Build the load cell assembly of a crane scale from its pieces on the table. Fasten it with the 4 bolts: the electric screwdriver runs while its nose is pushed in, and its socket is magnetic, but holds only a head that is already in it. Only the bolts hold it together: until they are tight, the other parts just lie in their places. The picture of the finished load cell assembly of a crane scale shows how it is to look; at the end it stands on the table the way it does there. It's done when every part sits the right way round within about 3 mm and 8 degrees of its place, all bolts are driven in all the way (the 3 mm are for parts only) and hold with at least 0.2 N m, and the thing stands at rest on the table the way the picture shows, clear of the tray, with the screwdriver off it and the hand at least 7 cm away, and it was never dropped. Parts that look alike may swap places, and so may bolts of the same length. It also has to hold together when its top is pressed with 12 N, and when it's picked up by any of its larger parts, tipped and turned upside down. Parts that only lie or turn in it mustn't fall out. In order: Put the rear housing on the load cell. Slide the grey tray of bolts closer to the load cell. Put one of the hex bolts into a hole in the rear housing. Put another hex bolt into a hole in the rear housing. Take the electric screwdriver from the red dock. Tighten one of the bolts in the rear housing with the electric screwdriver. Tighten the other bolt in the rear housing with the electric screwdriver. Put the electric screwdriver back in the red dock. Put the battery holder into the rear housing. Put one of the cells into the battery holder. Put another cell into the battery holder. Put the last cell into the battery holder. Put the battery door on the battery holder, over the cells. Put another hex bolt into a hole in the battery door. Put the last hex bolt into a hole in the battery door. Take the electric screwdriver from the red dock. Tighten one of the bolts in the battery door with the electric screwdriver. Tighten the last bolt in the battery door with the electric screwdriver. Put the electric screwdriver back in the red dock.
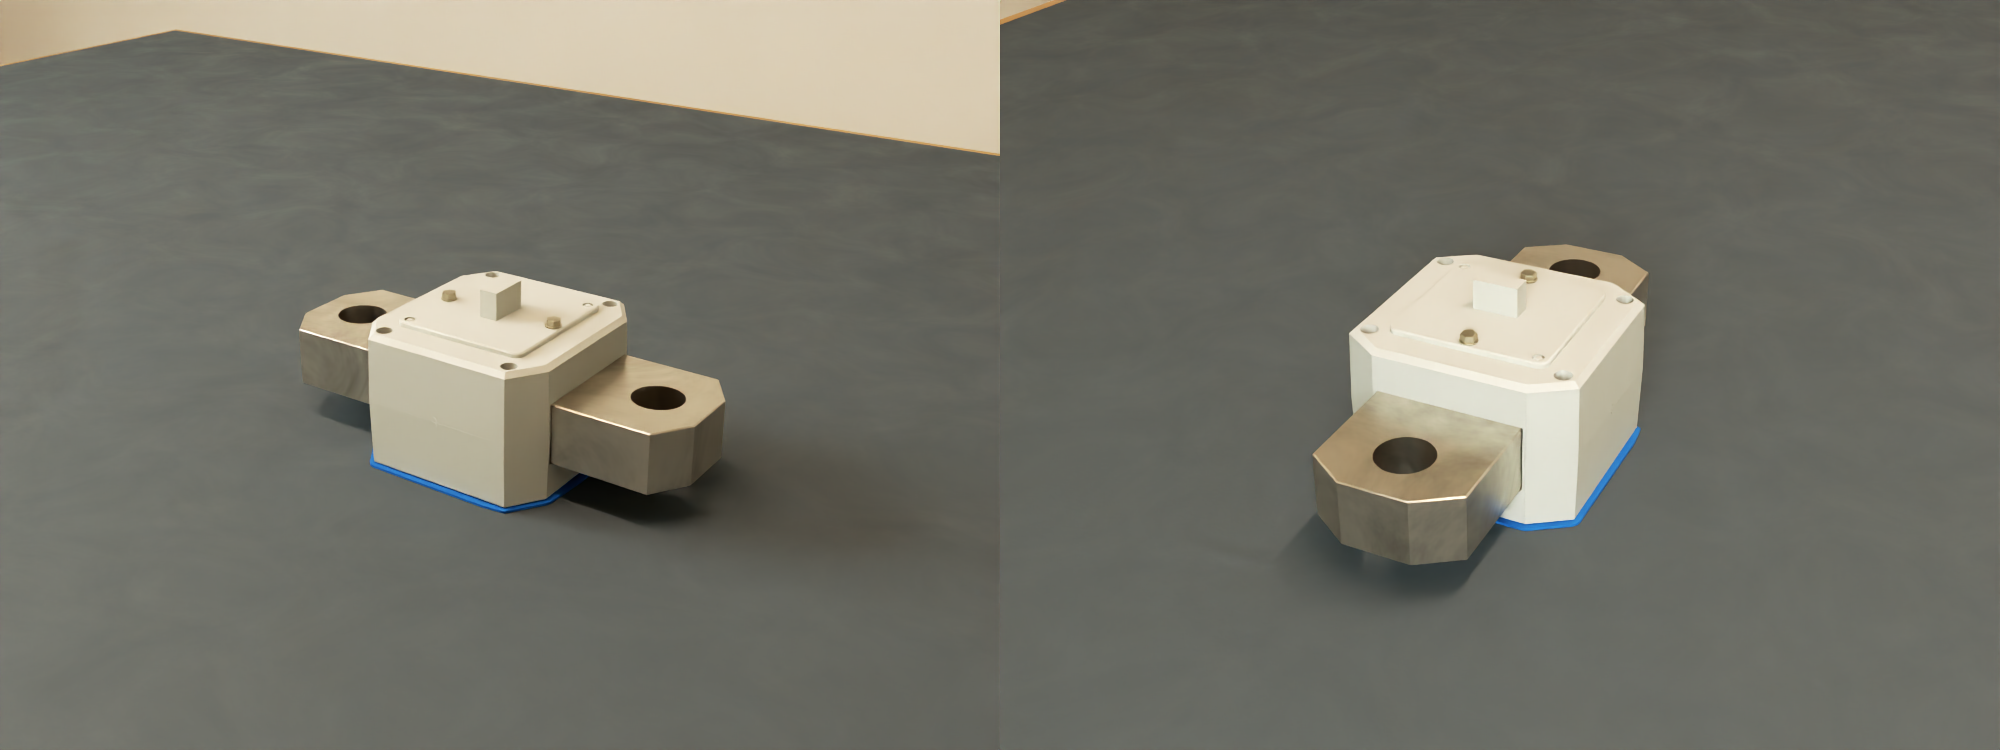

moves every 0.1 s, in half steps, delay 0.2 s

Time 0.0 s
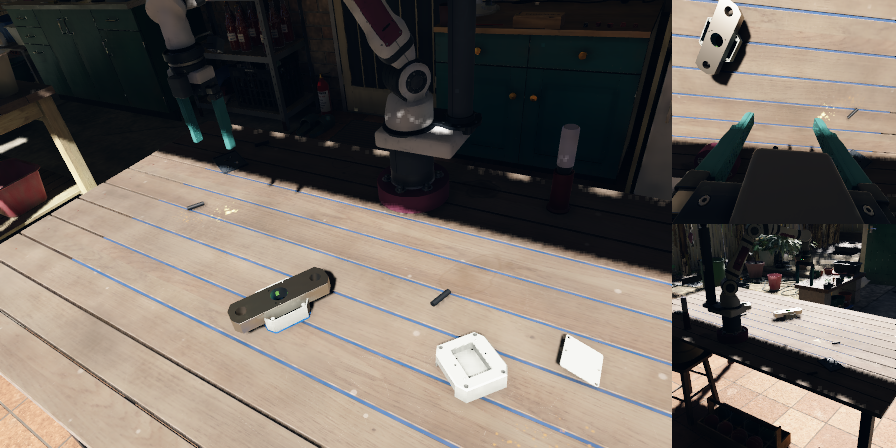C536 R431594457502600500416501555080

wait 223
R510504488500502500500
R521510471500506500494
R540520451500508500500
R555532435500512500489
R565538430500514500500
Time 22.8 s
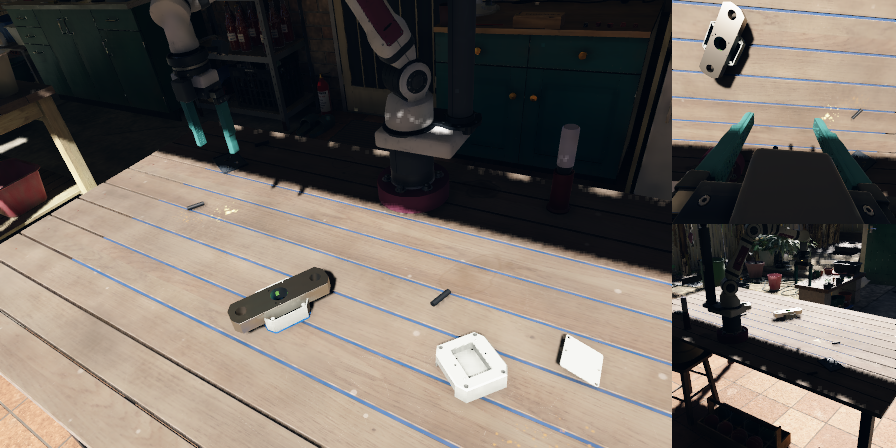C536 R436597451501600500418501558077

R570540427498516499496
R573540432498516499500
R578540436499516498495
R578540436499516498500
